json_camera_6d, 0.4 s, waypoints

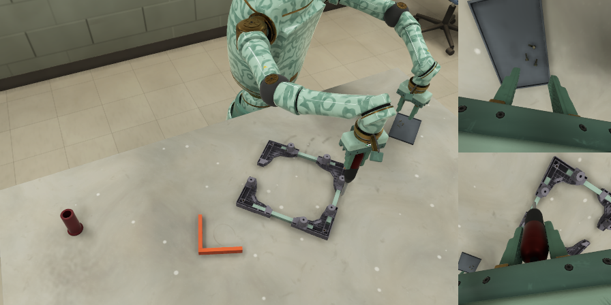R 353 29 1100, 0 63 78, -96 22 -17, 32. L 688 -157 1522, 0 66 75, -61 -60 52, 46. Base. Camera 1086, 0 -66 -75
{"right": {"position": [0.353, 0.029, 1.100], "rotation": [0.276, 0.748, -0.604, -0.961, 0.215, -0.172], "gripper": 0.032}, "left": {"position": [0.688, -0.157, 1.522], "rotation": [-0.794, 0.455, -0.402, -0.607, -0.600, 0.521], "gripper": 0.046}, "base": [0.000, 0.000, 0.000]}

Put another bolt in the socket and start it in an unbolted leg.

{"right": {"position": [0.341, 0.057, 1.104], "rotation": [0.354, 0.714, -0.604, -0.935, 0.262, -0.239], "gripper": 0.000}, "left": {"position": [0.688, -0.157, 1.522], "rotation": [-0.794, 0.455, -0.403, -0.608, -0.599, 0.521], "gripper": 0.046}, "base": [0.000, 0.000, 0.000]}
